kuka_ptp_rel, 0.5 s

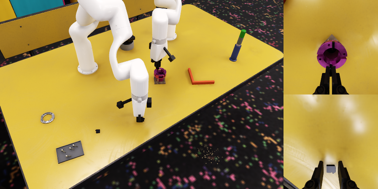R joints 29 30 -26 115 20 39 116, 583 -292 795, 0 0 -100, -82 58 0, 31. L joints 49 11 -1 124 0 45 60, 381 -27 873, 0 0 -100, 21 -98 0, 4. Camera 1148 -682 1674, -56 40 -73, 57 82 1

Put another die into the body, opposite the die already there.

R: PTP_REL {A1 -0.05, A2 0.25, A3 0.09, A4 -0.04, A5 0.18, A6 -0.18, A7 -0.10}
L: PTP_REL {A1 0.10, A2 -0.17, A3 -0.04, A4 0.24, A5 -0.07, A6 -0.11, A7 0.59}
L: GRIP(0.0)
